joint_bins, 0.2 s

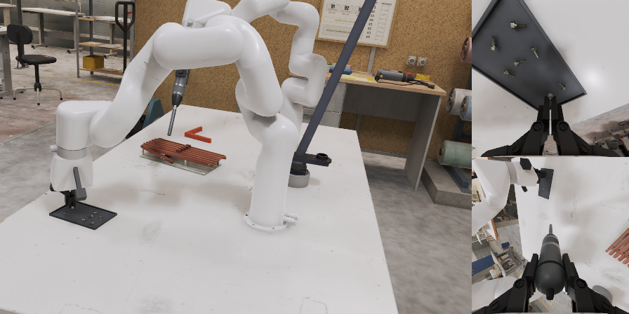R joints 54 -2 -9 110 40 51 19, 397 128 354, -6 65 -76, 7 -76 -65, 35. L joints -33 27 15 118 10 31 105, 580 476 41, 15 -16 -97, 73 69 0, 2. Camera -16 1429 593, 15 -93 -35, -97 -20 10

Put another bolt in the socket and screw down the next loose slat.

128 128 128 128 128 128 128 57 128 127 128 128 128 129 128 4
